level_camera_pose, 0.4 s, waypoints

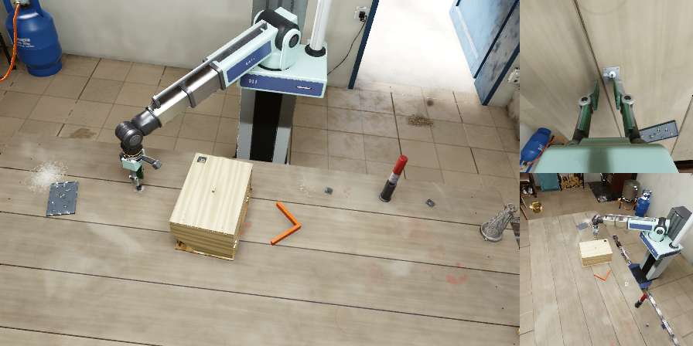R -349 1292 1063, 0 100 0, -31 0 -95, 25. Base. Camera 1339, 6 75 65, 100 -8 0
R413823516500600500469500405025 B500500500

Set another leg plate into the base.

R413829516501600500472500404025
